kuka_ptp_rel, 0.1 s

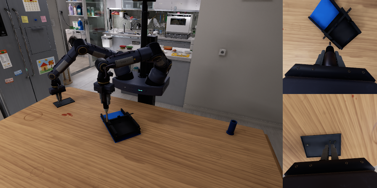R joints 17 59 -48 74 36 48 49, 445 -546 39, 0 1 -100, 93 -38 0, 7. L joints -9 63 34 56 -48 82 42, 590 2 231, 0 0 -100, 1 100 0, 32. Torso joints 552. Base. Camera 1300 501 723, -83 -32 -46, -37 93 3

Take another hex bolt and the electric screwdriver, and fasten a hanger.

R: GRIP(8.5)
L: PTP_REL {A1 0.78, A2 -0.86, A3 -0.02, A4 1.85, A5 0.06, A6 -0.79, A7 0.30}
L: GRIP(21.8)
